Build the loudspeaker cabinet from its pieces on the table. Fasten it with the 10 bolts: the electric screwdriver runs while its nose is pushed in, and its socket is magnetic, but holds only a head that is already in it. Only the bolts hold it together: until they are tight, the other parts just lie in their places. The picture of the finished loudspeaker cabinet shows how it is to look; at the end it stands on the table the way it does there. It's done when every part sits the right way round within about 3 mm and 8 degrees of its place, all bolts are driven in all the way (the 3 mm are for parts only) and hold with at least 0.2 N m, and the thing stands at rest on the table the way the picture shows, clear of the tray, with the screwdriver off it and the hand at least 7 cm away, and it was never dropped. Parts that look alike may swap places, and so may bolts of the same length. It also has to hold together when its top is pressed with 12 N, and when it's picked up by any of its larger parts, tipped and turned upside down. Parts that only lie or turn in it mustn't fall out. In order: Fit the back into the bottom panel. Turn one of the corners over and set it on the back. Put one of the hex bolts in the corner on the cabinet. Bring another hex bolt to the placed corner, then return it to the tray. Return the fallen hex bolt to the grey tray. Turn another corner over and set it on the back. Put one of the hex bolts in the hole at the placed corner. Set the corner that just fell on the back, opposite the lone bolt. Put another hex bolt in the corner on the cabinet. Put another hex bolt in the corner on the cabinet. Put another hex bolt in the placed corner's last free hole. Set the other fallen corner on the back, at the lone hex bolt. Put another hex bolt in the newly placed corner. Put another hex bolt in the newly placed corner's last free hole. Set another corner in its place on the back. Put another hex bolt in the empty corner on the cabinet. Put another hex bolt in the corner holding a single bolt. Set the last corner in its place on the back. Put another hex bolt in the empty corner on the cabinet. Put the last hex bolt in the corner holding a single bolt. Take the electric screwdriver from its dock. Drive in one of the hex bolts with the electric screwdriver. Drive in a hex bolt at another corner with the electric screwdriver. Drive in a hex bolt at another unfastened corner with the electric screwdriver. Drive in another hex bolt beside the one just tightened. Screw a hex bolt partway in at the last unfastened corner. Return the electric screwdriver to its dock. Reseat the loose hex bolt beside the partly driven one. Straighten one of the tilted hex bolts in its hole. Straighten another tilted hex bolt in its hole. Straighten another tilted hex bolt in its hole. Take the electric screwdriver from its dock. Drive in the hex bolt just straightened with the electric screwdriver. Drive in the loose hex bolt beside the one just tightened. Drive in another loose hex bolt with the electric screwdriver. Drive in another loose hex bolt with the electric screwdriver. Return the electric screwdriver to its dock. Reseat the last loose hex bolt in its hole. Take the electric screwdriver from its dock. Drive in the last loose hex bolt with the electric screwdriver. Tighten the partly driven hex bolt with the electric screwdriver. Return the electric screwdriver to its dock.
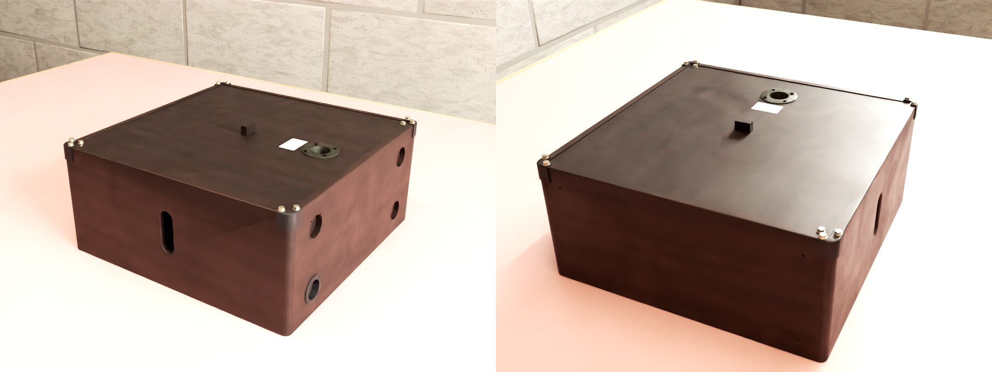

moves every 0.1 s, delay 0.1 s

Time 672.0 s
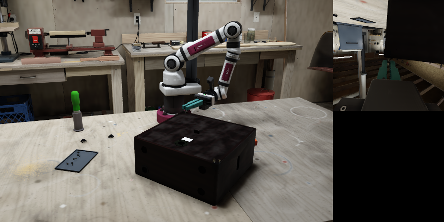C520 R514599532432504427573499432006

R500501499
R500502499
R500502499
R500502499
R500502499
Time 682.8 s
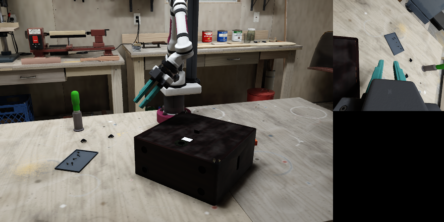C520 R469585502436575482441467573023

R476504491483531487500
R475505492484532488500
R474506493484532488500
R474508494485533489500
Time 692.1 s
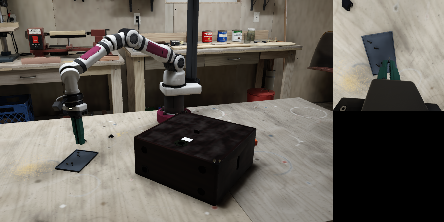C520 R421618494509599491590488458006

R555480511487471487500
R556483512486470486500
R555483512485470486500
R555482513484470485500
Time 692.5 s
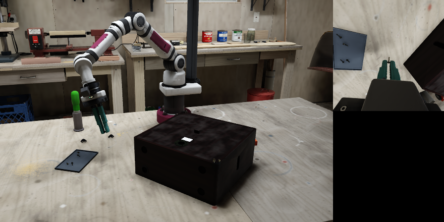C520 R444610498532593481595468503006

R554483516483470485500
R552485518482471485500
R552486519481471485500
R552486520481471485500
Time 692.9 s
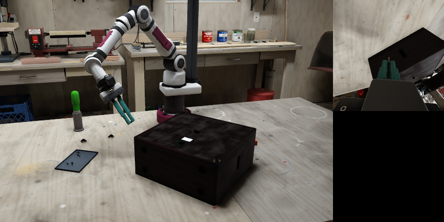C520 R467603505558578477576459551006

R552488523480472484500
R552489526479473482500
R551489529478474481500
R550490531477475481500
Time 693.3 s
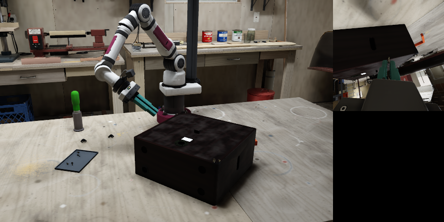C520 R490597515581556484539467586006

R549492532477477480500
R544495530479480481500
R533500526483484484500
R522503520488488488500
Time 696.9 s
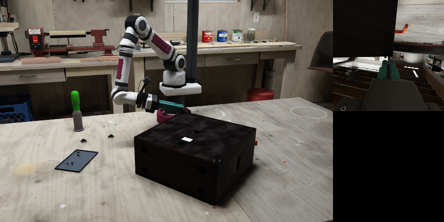C520 R513598532598521505495500600006

hold
hold
R501500500
hold
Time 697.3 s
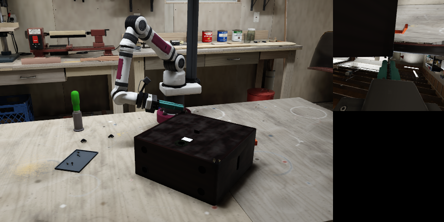C520 R513598532598521505495500600006

R501501500
R501501499
R501500499
hold
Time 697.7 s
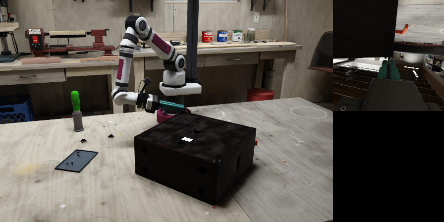C520 R514599532598521505495500600006

R501500500
hold
R501502500
R501503500
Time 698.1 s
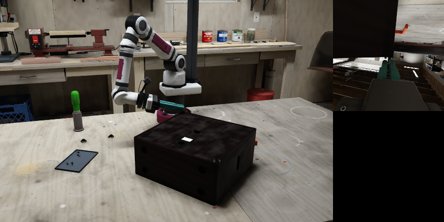C520 R514599532598521505495500600006

R500504500
R500503500
R500502500
hold
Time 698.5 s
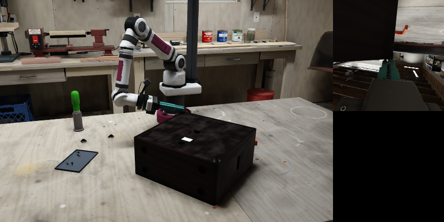C520 R514600532598521505495500600006

R501501500
hold
hold
hold
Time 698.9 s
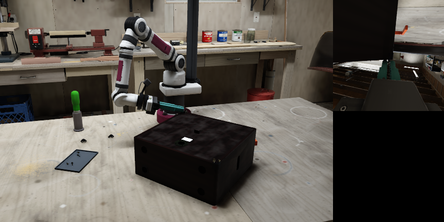C520 R514600532598521505495500600006

hold
R501501500500500500515
hold
hold
R500500500500500500489
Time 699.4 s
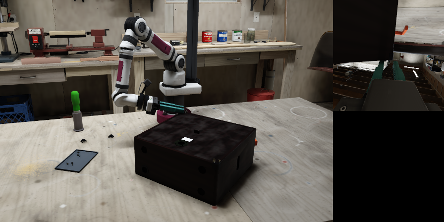C520 R514601532598521505495500600021

hold
hold
hold
hold
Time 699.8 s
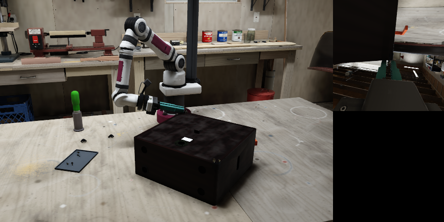C520 R514600532598521505495500600010

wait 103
R499498499
R499496499
R498492499
R496487500
R493484499502500502503
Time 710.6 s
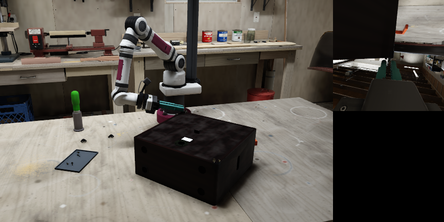C520 R513599531598521505495500600010

R490483499506501506500
R482486498511502512508
R473493497517502518500
R468501498522504522507
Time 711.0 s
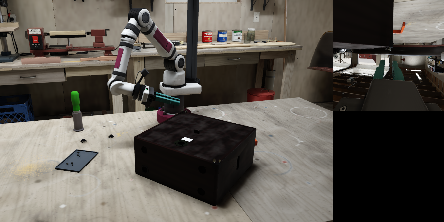C520 R508592531595530505497491600018

R465508499525506525500
R462512500526508527505
R460513500526509528500
R458514502526510528500
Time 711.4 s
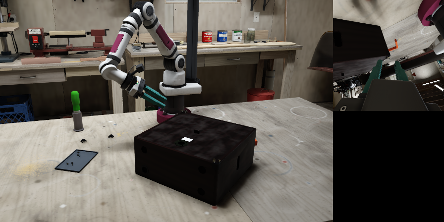C520 R493594530580559514515458590030

R458516506525511528500
R459518508524512528500
R459518509524513529500
R458518510524513529505
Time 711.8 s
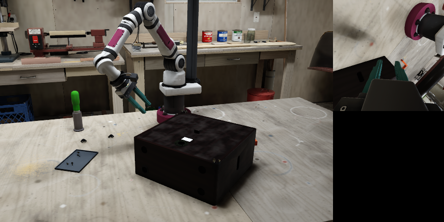C520 R475601533555578529549442565030

R459518510523513529500
R459518510522512530500
R459519510522512531497
R460524510521512530500
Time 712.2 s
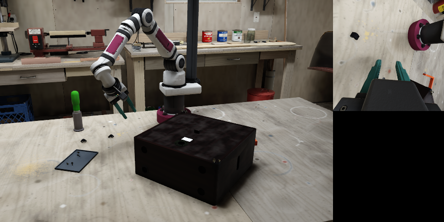C520 R457608537528582550582453532035

R462531510520511529500
R467535510517509526500
R474537510513506521500
R482533508509504515500
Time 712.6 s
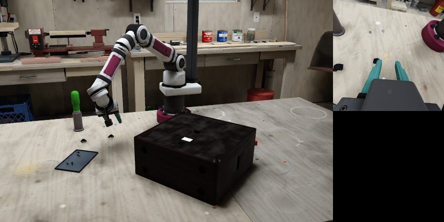C520 R441620541506571570599485506032

R490524505505502509500
R495514502502500504500
hold
R500502500
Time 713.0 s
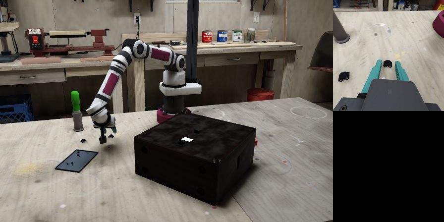C520 R435630544500565576600499501032

R500501500
hold
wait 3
R500501501
R500502501
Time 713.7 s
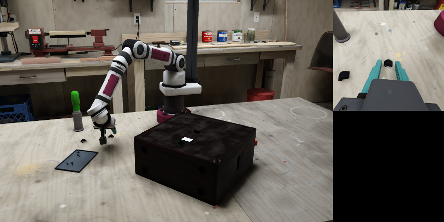C520 R435630544499565576600499502032

R501503502
R501503502
R500504502
R500505503
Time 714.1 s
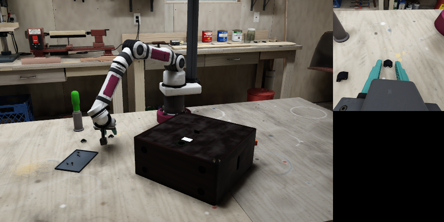C520 R436632544499565576600499502032

R501504503
R500504502
R499504501
R500504502
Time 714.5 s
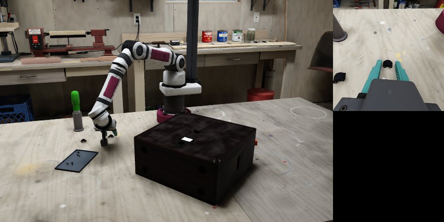C520 R436634546499565576600499502032

R500504502
R500503501
R500502500
R499502499
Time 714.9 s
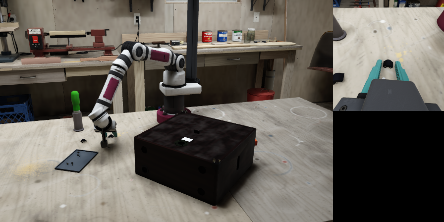C520 R436635546499565576600499502032

R499503499
hold
R500500500
hold
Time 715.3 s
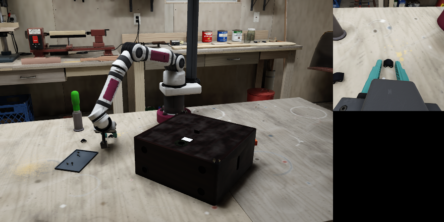C520 R435636546499565576600499501032

hold
hold
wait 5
R500499500
R500498499
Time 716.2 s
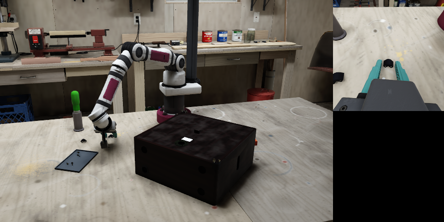C520 R435636546499565576600499502032

hold
hold
hold
R500501499
R500502499
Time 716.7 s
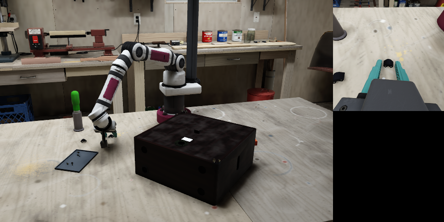C520 R435635546499565576600499502032

R500502500
hold
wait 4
R500501500500500500468
hold
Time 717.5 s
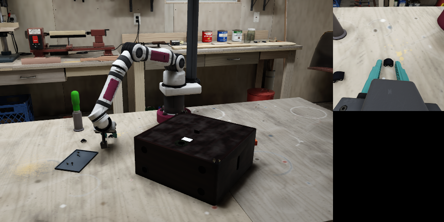C520 R435636545499565576600499502032

hold
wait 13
R501500500
R502497500
R501492500
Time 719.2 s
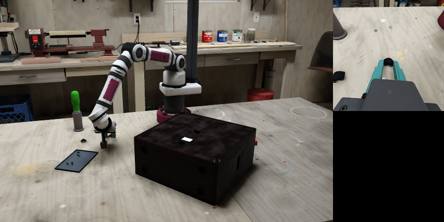C520 R435636545499565576600500502023

R500486500
R500481498500499499500
R502476494498497496500
R505473486495493492500
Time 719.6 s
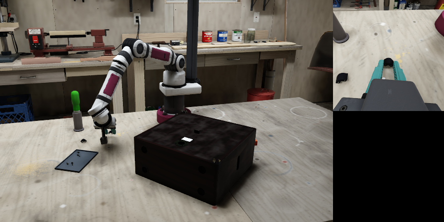C520 R436630545499566575600499503023

R507472474491487486500
R509474464488482481500
R512478457485479478500
R515483453483476477500
